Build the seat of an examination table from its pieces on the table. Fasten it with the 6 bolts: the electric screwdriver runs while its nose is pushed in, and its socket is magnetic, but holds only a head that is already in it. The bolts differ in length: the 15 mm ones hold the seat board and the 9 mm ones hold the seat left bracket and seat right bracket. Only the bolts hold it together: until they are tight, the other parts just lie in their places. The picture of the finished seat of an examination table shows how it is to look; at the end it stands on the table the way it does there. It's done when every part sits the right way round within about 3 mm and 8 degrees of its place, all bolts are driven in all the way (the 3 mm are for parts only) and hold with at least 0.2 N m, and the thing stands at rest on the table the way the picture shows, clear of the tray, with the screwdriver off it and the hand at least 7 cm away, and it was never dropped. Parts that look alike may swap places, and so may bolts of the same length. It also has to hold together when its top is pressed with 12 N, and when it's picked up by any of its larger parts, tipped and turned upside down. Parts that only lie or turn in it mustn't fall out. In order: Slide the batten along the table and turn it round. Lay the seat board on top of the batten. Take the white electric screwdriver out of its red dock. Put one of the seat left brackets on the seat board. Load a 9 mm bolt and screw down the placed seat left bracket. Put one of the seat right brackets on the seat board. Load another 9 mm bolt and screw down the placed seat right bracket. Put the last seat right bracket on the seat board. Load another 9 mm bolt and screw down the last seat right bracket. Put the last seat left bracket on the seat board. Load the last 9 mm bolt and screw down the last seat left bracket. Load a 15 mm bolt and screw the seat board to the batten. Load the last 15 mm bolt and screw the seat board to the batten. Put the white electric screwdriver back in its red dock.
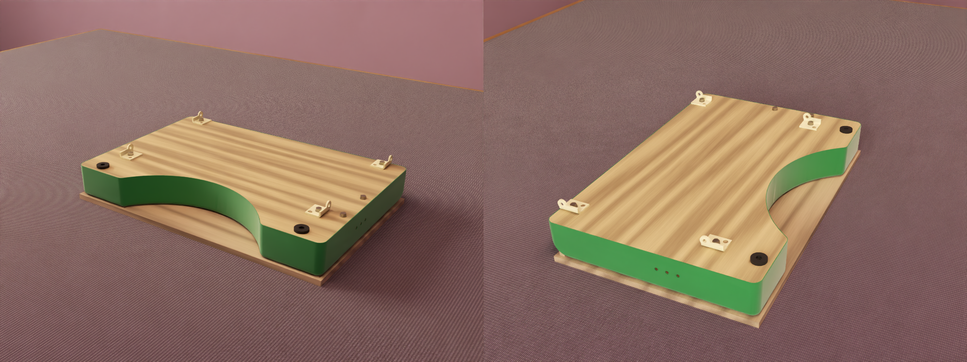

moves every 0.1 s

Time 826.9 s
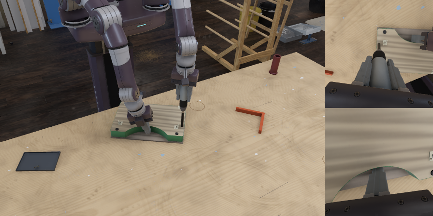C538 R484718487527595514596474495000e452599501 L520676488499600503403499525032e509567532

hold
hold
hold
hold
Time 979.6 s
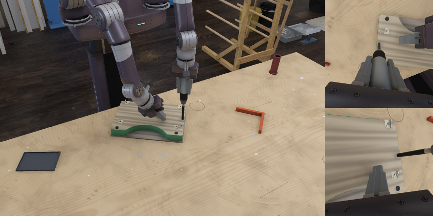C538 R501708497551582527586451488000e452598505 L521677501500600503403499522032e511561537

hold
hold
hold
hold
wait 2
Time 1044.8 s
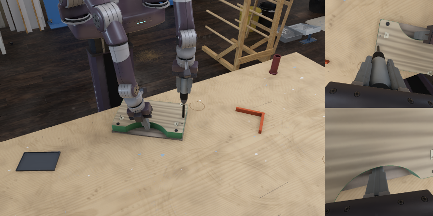C538 R483718493528595514596474487000e451599505 L521676501501600503402500518032e510561537

hold
hold
hold
hold
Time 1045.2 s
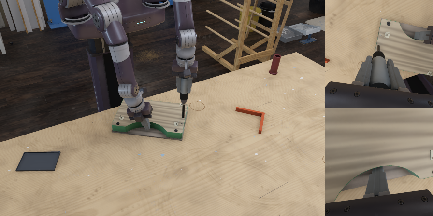C538 R483718493528595514596474487000e451599505 L521676501501600502401500517032e510561537

hold
hold
hold
L499503501499502501469
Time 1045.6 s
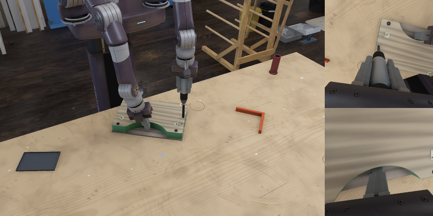C538 R483718494528595514596474487000e451599505 L521676501501600503401501517032e510561537

L500502501
hold
hold
hold
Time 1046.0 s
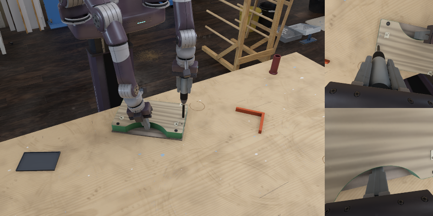C538 R483718494528595514596474487000e451599505 L521675501501600503402500518032e510561538

hold
L499503501500500501500
R500503501 L500500500
R500501500 L500498500
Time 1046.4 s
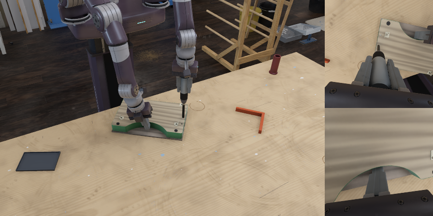C538 R483718494528595514596474487000e451599505 L521675501501600503402500518032e510561537

R500499499 L501498500
R500497498 L501498501
R500496498
R499494499
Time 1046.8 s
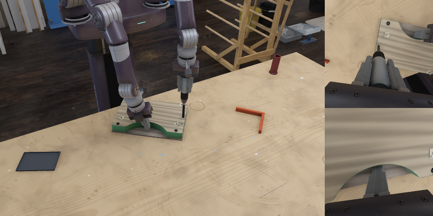C538 R483717493527595514596474487000e451598505 L522675501499600503402499518032e511560538

R499494500
R499494500
hold
hold
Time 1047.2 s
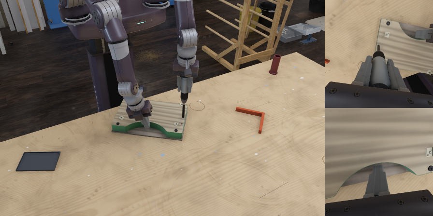C538 R483715492527595513596474487000e451596505 L522675501500600503402499518032e511560538

hold
hold
hold
hold
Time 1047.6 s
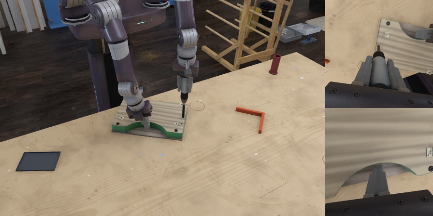C538 R483716492527595513596474487000e451596505 L522675501500600503402499518032e511560538

hold
hold
hold
hold
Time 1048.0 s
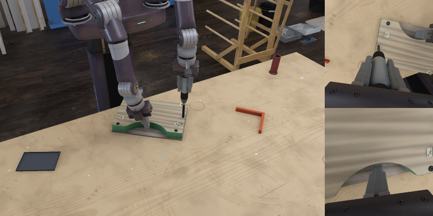C538 R483716492527595514596474487000e451596505 L522675501499600503402499518032e511560538

hold
hold
hold
hold
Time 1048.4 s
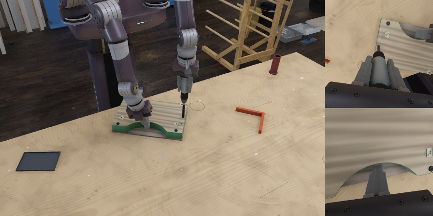C538 R483716492527595514596474487000e451596505 L522675501500600503402499518032e511560538

hold
hold
hold
hold
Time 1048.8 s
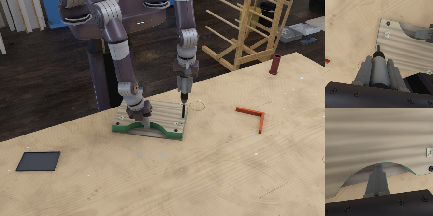C538 R483716492527595513596474487000e451596505 L522675501499600503402499518032e511560538

hold
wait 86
R500493501 L500498500
R501484501
R508483508
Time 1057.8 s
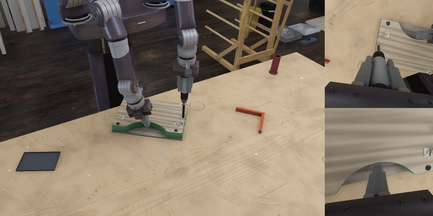C538 R483712492527595513596474487000e451593505 L522675501499600504402499518032e511560538

R518489519 L500498501499500499500
R522495524
R520499523
R514502518
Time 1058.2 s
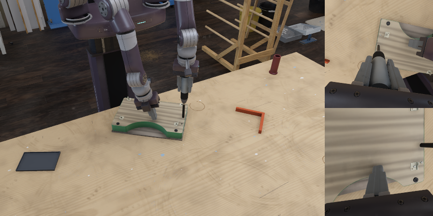C538 R492710501527595513596475487000e457590511 L522675501499600503402499518032e511560538

R508503511
R504504506
R502504502
R500503501
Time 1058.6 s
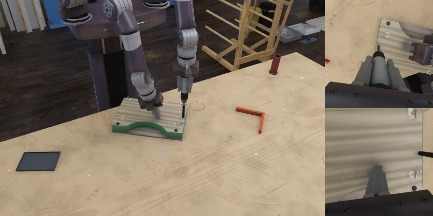C538 R494712504527595513596474487000e459592513 L522675501499600503402499518032e511560538

hold
hold
hold
hold
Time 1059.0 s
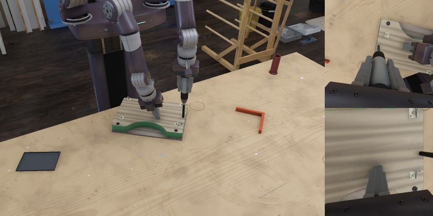C538 R494712504527595513596474487000e459593513 L522675501499600503402499518032e511560538

hold
hold
L500497501
L500496500
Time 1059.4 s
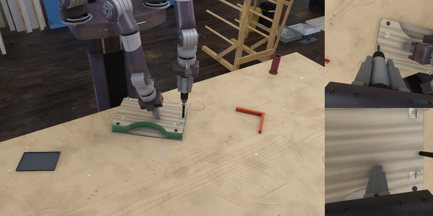C538 R494712504527595514596474487000e459593513 L522675501499600503402499518032e511560538

L500495500
hold
L498496502
L498495502
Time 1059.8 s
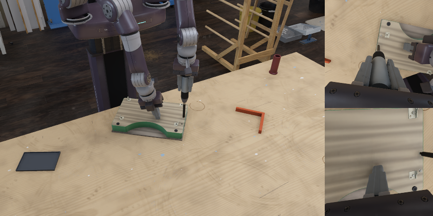C538 R494712504527595514596474487000e459593513 L522673501500600503402500518032e510559538

L499495501
L499494501
L499492501
L499491501
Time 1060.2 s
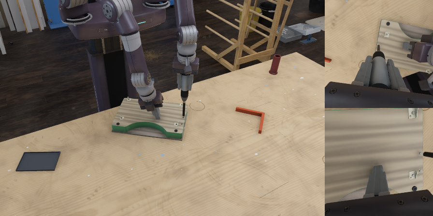C538 R494712504527595514596474487000e459593513 L522671501500600503402500518032e510557539

L500491501
L499492501
L499493500
hold
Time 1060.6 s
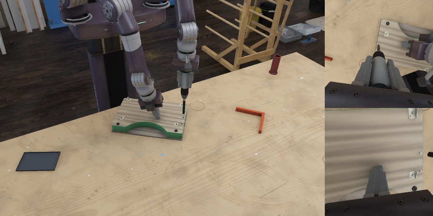C538 R494712504527595513596474487000e459593513 L522669501500600503402500518032e510556540

hold
hold
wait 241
L502498501
R499498501 L510497502499500500500
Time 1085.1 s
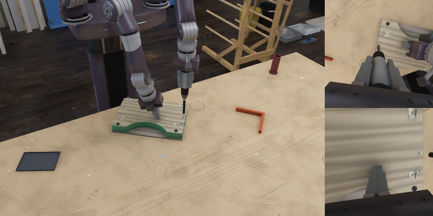C538 R494712504527595513596474487000e459593513 L522669501500600503402500518032e510556540

L521497502497500500500
R500497502 L531498503496500500500
R500496502 L534505503496500500500
R500496501 L524520502
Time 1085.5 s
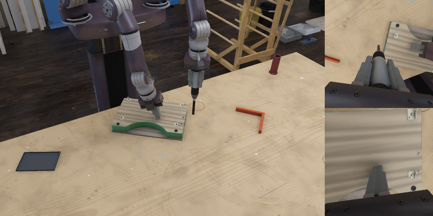C538 R494711504527595513596474487000e459592514 L534669501499600498402500518032e518557542

R499496501 L511531502499500500500
L502530500
L498522499
L498514501
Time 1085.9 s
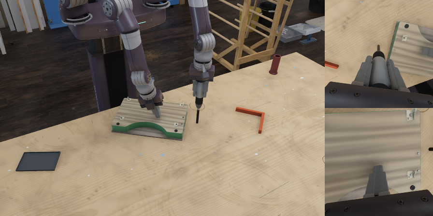C538 R494711504527595513596474487000e459591514 L537682501499600497402500518032e521567539

L499509502
L499505501
L499503500
hold
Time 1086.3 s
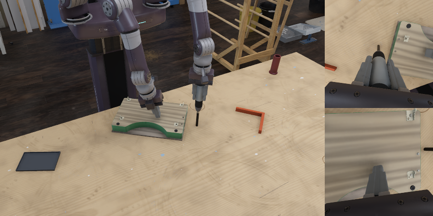C538 R494711504527595513596474487000e459591514 L537685501499600497402500518032e522570538

hold
hold
hold
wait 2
L499499501500500500509
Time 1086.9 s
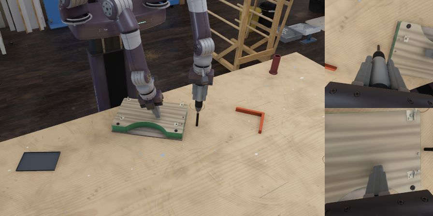C538 R494711504527595513596474487000e459591514 L537685501499600497402500518032e522570538

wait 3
L499500501
L499502501
L498504501501500500500
L499505501
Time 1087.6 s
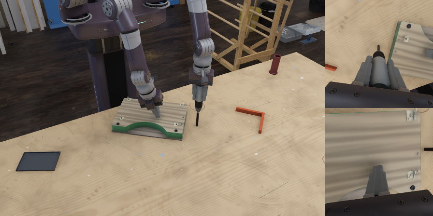C538 R494711504527595513596474487000e459591514 L537686501500600497402500518032e522570538

L499506502502500500500
L499507502
L498507502
L498506502501500500500
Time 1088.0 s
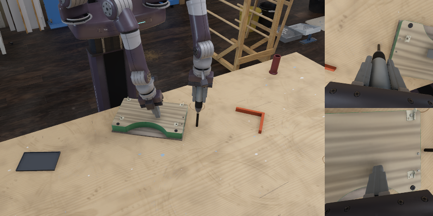C538 R494711504527595513596474487000e459591514 L537688501500600499402500518032e522572537

L499504501
L499504501
L499502501
hold
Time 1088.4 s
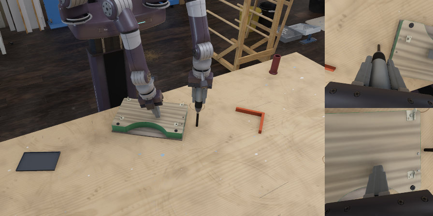C538 R494711504527595513596474487000e459591514 L537689501500600500402500518032e521573536

hold
hold
L499501501500501500490
hold
hold
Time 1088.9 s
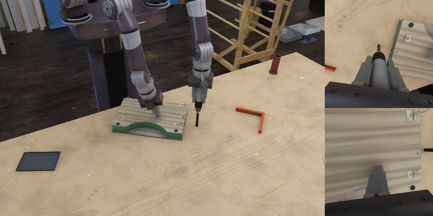C538 R494711504527595513596474487000e459591514 L537689501500600500402500519032e522573536

hold
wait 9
L499496502
L499486503
L499476502
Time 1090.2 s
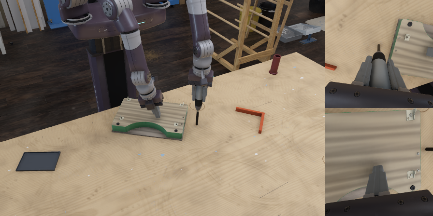C538 R495711504527595514596474487000e459591514 L537685502500600500402500519032e521571537

R499499501 L499466500
L499466500
L498474499
L498484499
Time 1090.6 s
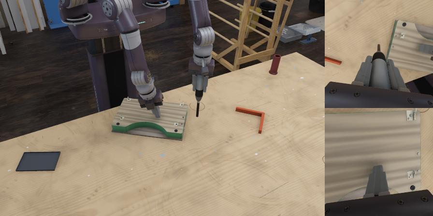C538 R494711504527595513596474487000e459591514 L537674501500600500402500519032e520561540

L499489499
L500493500
hold
hold
hold
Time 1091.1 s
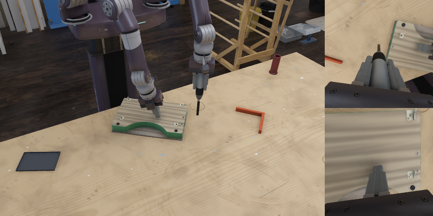C538 R495711504527595513596474487000e459591514 L537672501500600500402500519032e519560541

hold
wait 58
L497498501500499500500
L488497503
L478497506500498500500
